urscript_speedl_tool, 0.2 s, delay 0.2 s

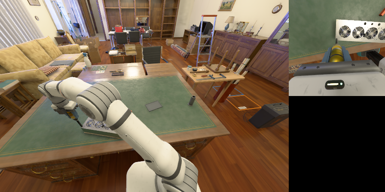R -455 506 375, 0 100 1, 100 0 -2, 32. Base. Camera 709, 0 66 75, 100 0 0

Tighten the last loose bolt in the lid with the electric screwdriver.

speedl(in_tool([0.003, 0.003, 0.002, 0.00, 0.00, 0.00]), a=5)
rq_move(255)
set_base([0.000, 0.000, 0.00])
